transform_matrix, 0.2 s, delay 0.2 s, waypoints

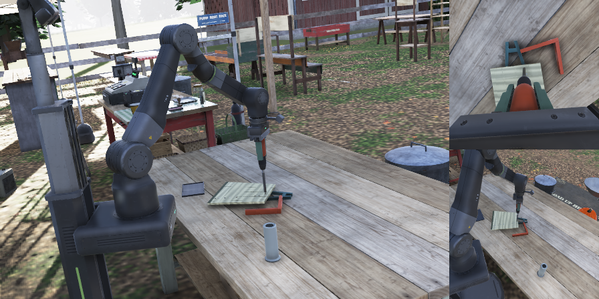R 503 281 187, 0 0 -100, -36 -93 0, 36. Base. Camera 412 -1543 740, -3 96 -27, 99 -1 -11
matrix: 0.934 -0.357 -0.001 0.503 -0.357 -0.934 0.004 0.281 -0.002 -0.003 -1.000 0.187; gripper: 0.036
base: 0.000 0.000 0.000

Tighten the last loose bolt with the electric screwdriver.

matrix: 0.934 -0.357 -0.001 0.503 -0.357 -0.934 0.004 0.280 -0.003 -0.003 -1.000 0.182; gripper: 0.000
